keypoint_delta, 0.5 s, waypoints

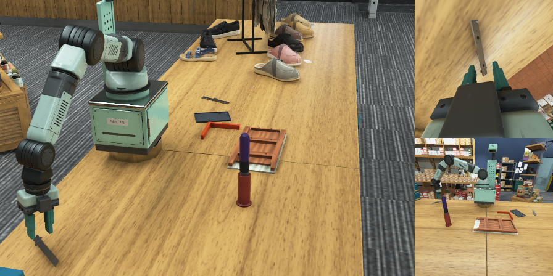R -460 838 1210, -8 99 -7, -77 -10 -63, 39. Camera 901, -1 43 90, 100 1 0

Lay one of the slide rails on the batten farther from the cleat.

R593542512390473410433443448
